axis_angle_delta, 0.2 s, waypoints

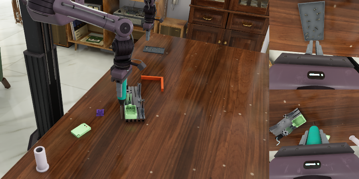R 523 -299 211, 1 -1 -100, -1 -100 1, 36. L 354 585 87, 0 0 -100, 1 -100 0, 9. Base. Camera 901 -1229 873, -27 79 -54, 93 35 4

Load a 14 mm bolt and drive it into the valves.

right position: 0.0 0.0 0.1; rotation: 0.72 -0.69 0.07 0.1; gripper: 2.6
left position: 0.6 0.3 -0.3; rotation: 0.00 0.01 1.00 9.1; gripper: 1.0
base: 0.0 0.0 0.0
